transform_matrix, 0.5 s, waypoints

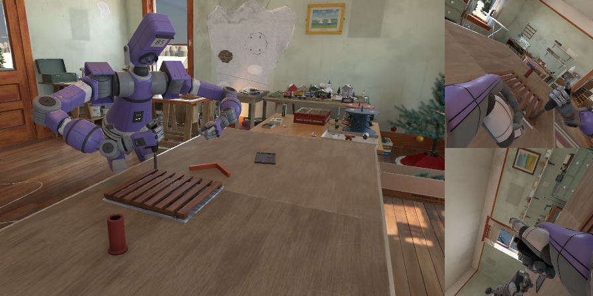R 489 -62 958, -32 90 28, 95 31 9, 0, tips 67 95 79, 21 35 78, 5 30 66, -11 30 64. L 470 109 897, -24 -92 -31, -97 23 5, 0, tips 17 -40 106, 19 -51 108, 7 -45 63, -10 -43 56. Base. Camera 1610 -568 1237, -78 56 -29, 57 82 2
right matrix: 0.005 0.947 -0.321 0.489 -0.294 0.309 0.905 -0.062 0.956 0.090 0.280 0.958; gripper: 0.000; thumb: 0.067 0.095 0.079; index: 0.021 0.035 0.078; middle: 0.005 0.030 0.066; ring: -0.011 0.030 0.064
left matrix: -0.022 -0.971 -0.239 0.470 -0.309 0.234 -0.922 0.109 0.951 0.053 -0.305 0.897; gripper: 0.000; thumb: 0.017 -0.040 0.106; index: 0.019 -0.051 0.108; middle: 0.007 -0.045 0.063; ring: -0.010 -0.043 0.056
base: 0.000 0.000 0.000

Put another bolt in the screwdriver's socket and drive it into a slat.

right matrix: 0.018 0.949 -0.315 0.490 -0.301 0.306 0.903 -0.063 0.953 0.078 0.292 0.950; thumb: 0.064 0.096 0.079; index: 0.021 0.034 0.073; middle: 0.005 0.032 0.062; ring: -0.011 0.031 0.063
left matrix: 0.030 -0.976 -0.218 0.465 -0.241 0.204 -0.949 0.086 0.970 0.081 -0.229 0.902; thumb: 0.020 -0.056 0.096; index: 0.022 -0.037 0.098
